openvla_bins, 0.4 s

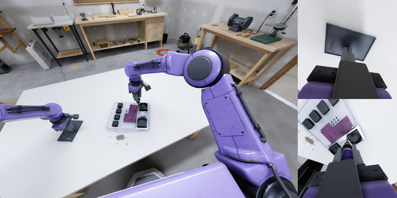R -74 -11 659, 0 66 76, 44 -68 59, 32. L -519 200 663, -7 66 75, -3 -75 66, 2. Base. Camera 659, 0 -66 -75

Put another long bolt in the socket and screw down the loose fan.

127 111 99 128 128 128 0 178 129 111 127 166 99 12 128 128 128
